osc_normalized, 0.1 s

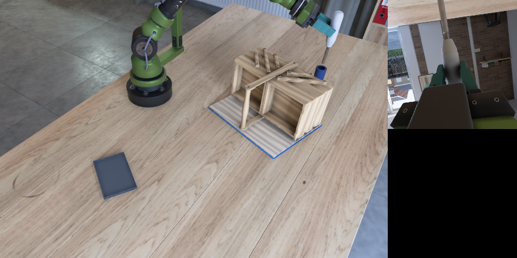R 493 408 1001, 91 15 -40, -16 99 0, 33. Camera 708 -728 1533, -41 59 -69, 82 57 1

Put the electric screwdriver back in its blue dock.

[0.000, 0.000, -0.006, 0.000, 0.000, 0.000, 1.00]
